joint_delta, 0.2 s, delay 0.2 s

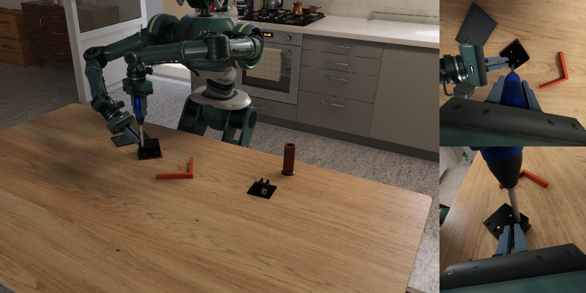R joints 70 41 -96 91 -52 43 -77, 440 -41 823, -11 78 -62, 99 15 1, 9. L joints 103 12 -103 89 -77 81 -108, 448 -9 953, 0 0 -100, 5 100 0, 35. Torso joints 367. Base. Camera 1525 1064 1551, -74 -49 -45, -55 83 0

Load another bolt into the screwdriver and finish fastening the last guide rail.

R500499500498500501500501 L494500497499495495493465
